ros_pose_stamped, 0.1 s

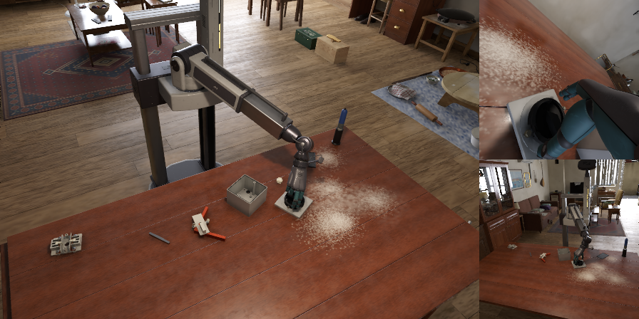R 741 184 812, -9 -10 -99, 82 -58 -2, 93, tips 15 -10 122, 24 103 119, 6 105 123, -9 31 78, -18 32 70. Base. Camera 1515 -552 1919, -65 38 -66, 48 88 3
pose: {position: {x: 0.7411, y: 0.1837, z: 0.8121}, orientation: {x: 0.885, y: 0.460, z: -0.061, w: 0.022}}
gripper: {position: 0.0931}
thumb: {thumb_x: 0.0154, thumb_y: -0.0097, thumb_z: 0.1222}
index: {index_x: 0.0237, index_y: 0.1035, index_z: 0.1191}
middle: {middle_x: 0.0063, middle_y: 0.1050, middle_z: 0.1226}
ring: {ring_x: -0.0091, ring_y: 0.0314, ring_z: 0.0783}
little: {little_x: -0.0179, little_y: 0.0320, little_z: 0.0698}
base: {forward: 0.0000, left: 0.0000, turn_left: 0.000}

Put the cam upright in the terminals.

pose: {position: {x: 0.7408, y: 0.1837, z: 0.8490}, orientation: {x: 0.885, y: 0.460, z: -0.061, w: 0.022}}
thumb: {thumb_x: 0.0155, thumb_y: -0.0098, thumb_z: 0.1222}
index: {index_x: 0.0237, index_y: 0.1036, index_z: 0.1197}
middle: {middle_x: 0.0063, middle_y: 0.1051, middle_z: 0.1226}
ring: {ring_x: -0.0092, ring_y: 0.0312, ring_z: 0.0774}
little: {little_x: -0.0177, little_y: 0.0321, little_z: 0.0702}
base: {forward: 0.0001, left: -0.0002, turn_left: 0.000}
